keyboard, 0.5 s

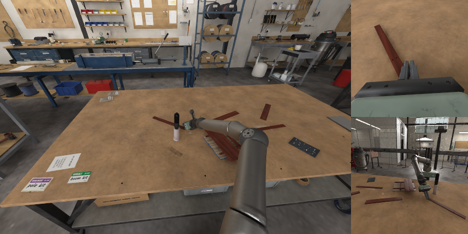R 71 672 810, -44 59 68, 84 0 55, 4. Base. Camera 1456, 0 60 80, 100 0 0

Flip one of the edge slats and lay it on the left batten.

> a7 r35 s16 k11 q22 l11 z41
